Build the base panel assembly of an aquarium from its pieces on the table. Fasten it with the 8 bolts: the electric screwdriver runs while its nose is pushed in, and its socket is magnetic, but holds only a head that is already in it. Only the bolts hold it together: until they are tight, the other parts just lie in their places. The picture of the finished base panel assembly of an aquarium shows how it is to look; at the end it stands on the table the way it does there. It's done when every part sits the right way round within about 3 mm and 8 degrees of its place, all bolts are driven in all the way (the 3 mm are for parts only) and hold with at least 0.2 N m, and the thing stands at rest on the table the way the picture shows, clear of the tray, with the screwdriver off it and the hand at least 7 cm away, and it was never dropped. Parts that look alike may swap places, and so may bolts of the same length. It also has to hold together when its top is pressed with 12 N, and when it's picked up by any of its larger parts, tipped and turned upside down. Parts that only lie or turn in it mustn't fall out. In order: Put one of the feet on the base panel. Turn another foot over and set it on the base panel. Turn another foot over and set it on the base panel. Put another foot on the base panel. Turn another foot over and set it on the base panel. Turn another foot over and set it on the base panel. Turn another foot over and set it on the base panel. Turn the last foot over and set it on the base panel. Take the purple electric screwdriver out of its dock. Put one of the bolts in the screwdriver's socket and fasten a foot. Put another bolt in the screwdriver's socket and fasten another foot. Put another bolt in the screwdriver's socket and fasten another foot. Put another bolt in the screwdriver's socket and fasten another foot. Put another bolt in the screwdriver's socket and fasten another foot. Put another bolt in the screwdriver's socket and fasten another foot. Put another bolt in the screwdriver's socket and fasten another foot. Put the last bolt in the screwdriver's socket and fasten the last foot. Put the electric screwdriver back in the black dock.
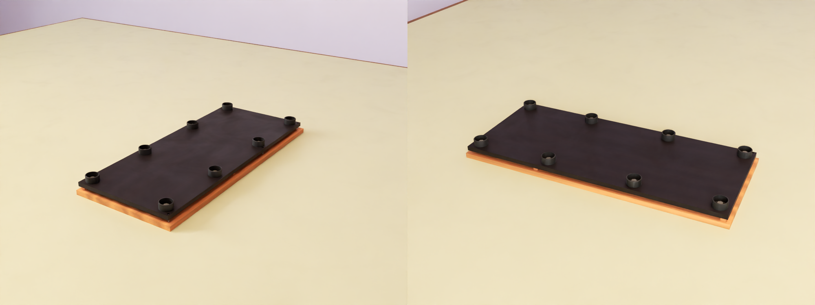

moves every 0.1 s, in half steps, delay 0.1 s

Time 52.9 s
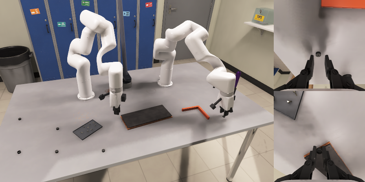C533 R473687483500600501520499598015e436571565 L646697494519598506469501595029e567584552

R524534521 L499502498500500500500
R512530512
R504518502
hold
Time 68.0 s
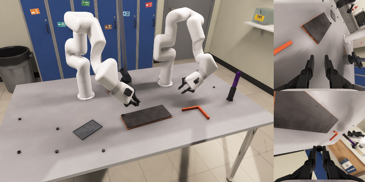C533 R500667478566574513541451577016e420565549 L582678533423555467436435541028e573565597

R487514482483504538500e528506528 L591516565508498470500
R488516488484502537500 L591516565508498470500
R487516482483504535500 L592516562507498473500
R487520486483504535500 L592518562507498473500
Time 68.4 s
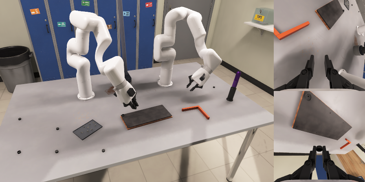C533 R497670475544590502553472580016e426566554 L601681546436570469424447538028e572564603

R484528481484502532500 L594518566509498472500
R481540476487502529500 L592518567507498473500
R476558470489502520500 L597518566507498473500
R479570468492500514500e558530485 L597520566506498471500
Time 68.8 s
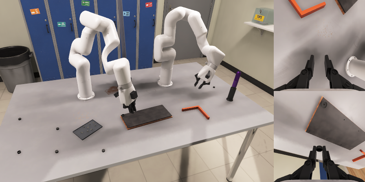C533 R494676471523597492558493581016e438572560 L619684559451582471414461534028e573564604

R478574474 L591520565507498473500
R488568484 L589520566507498473500
R492550491 L592520567508498470500
R500528496 L587516562506498471500
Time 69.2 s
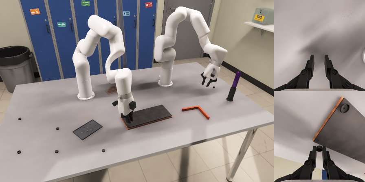C533 R490691466516598489559499581016e449577555 L639688573468591474408477531028e576565600

Re512508500 L588518564507498473500e530510460
R501504502 L585520559506498475500
L569526547506498478500
L552530537504498484500
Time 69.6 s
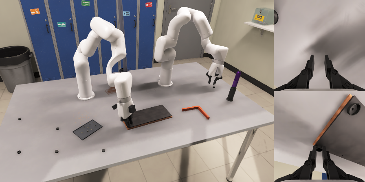C533 R490695465517598489559499581016e451579554 L657692586486597478405493530028e582567592

L527530519501498490500
L511524507
L501514502
hold
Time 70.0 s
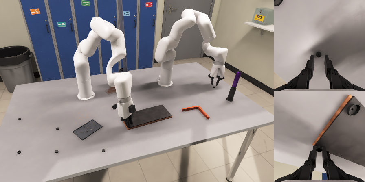C533 R490695465516598489559499581016e451579554 L664698592494598479404500528028e589570586

L503500501502500499500
L500500500
hold
hold
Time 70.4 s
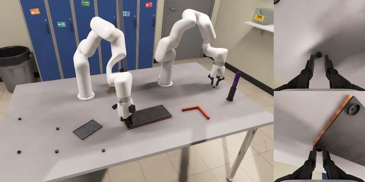C533 R490695465517598489559499581016e451579554 L664698591494598480404500528028e589571585

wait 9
L500502500
R499504498 L501506497
R499508498 L502512496
R500508500 L502514496
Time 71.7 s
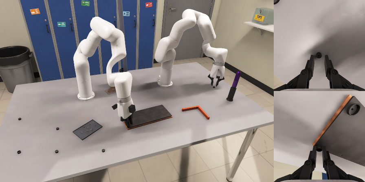C533 R490695465517598489559499581016e451579554 L664699591494598480404500528028e589571585

R501506502500502500514 L500514500
R500504500500502500508 L500510500
R500502500500500500500
hold
